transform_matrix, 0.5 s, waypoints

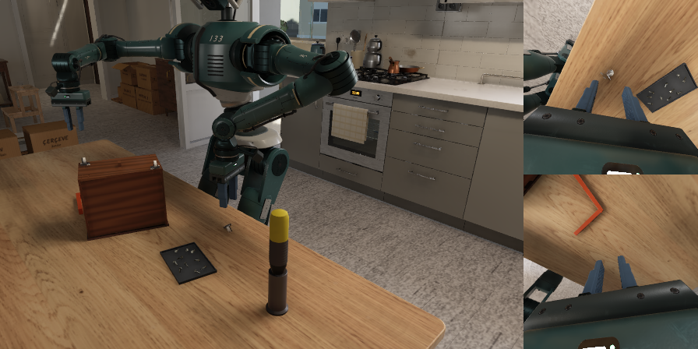R 483 -264 226, 1 -1 -100, 76 -65 1, 26. L 299 330 106, 0 0 -100, 93 38 0, 44. Base. Camera 895 1104 577, -63 -68 -38, -73 68 1
right matrix: 0.654 0.756 0.011 0.483 0.756 -0.654 -0.007 -0.264 0.002 0.012 -1.000 0.226; gripper: 0.026
left matrix: -0.376 0.927 -0.002 0.299 0.927 0.376 -0.002 0.330 -0.001 -0.002 -1.000 0.106; gripper: 0.044
base: 0.000 0.000 0.000

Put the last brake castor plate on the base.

right matrix: 0.654 0.756 0.010 0.483 0.757 -0.654 -0.007 -0.264 0.001 0.013 -1.000 0.225
left matrix: -0.495 0.869 -0.004 0.292 0.869 0.495 0.006 0.341 0.008 -0.001 -1.000 0.058
